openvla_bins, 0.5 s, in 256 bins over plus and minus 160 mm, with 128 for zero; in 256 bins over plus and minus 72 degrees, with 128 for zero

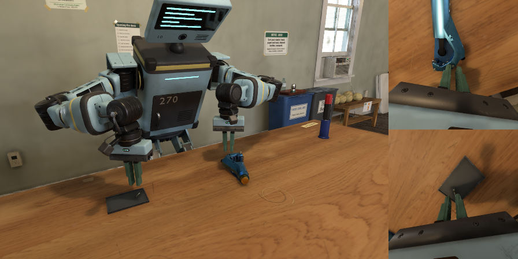R -172 149 642, 5 95 30, -98 -2 20, 12. L 130 70 836, 4 96 29, -98 -2 21, 12. Base. Camera 1143, -5 -95 -29

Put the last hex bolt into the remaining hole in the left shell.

128 128 128 128 128 128 27 128 110 122 128 128 128 28 128 128 128
